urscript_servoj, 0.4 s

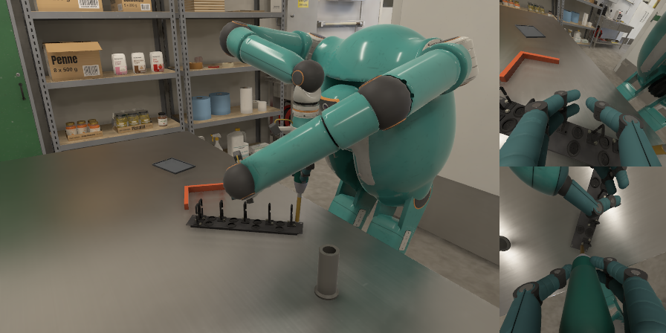R joints 114 22 -88 99 -82 78 29, 353 88 920, 1 -5 -100, -34 -94 4, 23, tips 0 -21 144, 12 18 146, -12 22 146. L joints 94 37 -105 65 -9 69 168, 439 -10 863, -53 -71 -47, -85 48 23, 8, tips 0 13 146, 12 -12 147, -12 -12 146. Torso joints 460. Base. Camera 889 732 1259, -48 -80 -36, -85 52 -2
servoj([1.9877, 0.3767, -1.5316, 1.7200, -1.4295, 1.3550, 0.5081]) # right
rq_move(208) # right
set_thumb([0.000, -0.021, 0.144]) # right
set_index([0.012, 0.018, 0.146]) # right
set_middle([-0.012, 0.022, 0.146]) # right
servoj([1.6330, 0.6484, -1.8358, 1.1309, -0.1499, 1.2032, 2.9286]) # left
rq_move(239) # left
set_thumb([0.000, 0.013, 0.146]) # left
set_index([0.012, -0.012, 0.147]) # left
set_middle([-0.012, -0.012, 0.146]) # left
set_torso([0.460])
set_base([0.000, 0.000, 0.0000])

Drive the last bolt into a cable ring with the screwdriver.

servoj([1.9688, 0.3873, -1.5369, 1.7088, -1.4330, 1.3472, 0.4819]) # right
rq_move(238) # right
set_thumb([0.000, 0.004, 0.133]) # right
set_index([0.012, 0.000, 0.138]) # right
set_middle([-0.012, -0.003, 0.136]) # right
servoj([1.6327, 0.6489, -1.8359, 1.1322, -0.1500, 1.2024, 2.9284]) # left
rq_move(238) # left
set_middle([-0.012, -0.012, 0.147]) # left
